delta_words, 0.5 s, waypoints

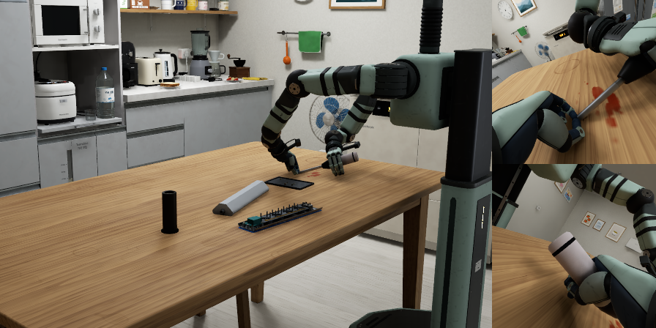R 352 544 2222, 18 80 -57, -36 -48 -80, 0, tips 13 42 100, 18 42 103, 4 30 97, -9 36 99. L 200 569 2284, 44 89 -8, -19 0 -98, 0, tips 14 -34 90, 16 -45 91, 5 -38 53, -9 -36 47. Base. Camera 1326, 0 23 97, 100 -1 0

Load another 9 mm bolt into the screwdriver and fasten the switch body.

R left 4 up 2 tipright 1t509522487i498477484m500499500r499500499 L right 4 down 2 near 1 tipaway 0t501497499i501505497m500500500r500500500 B500500500
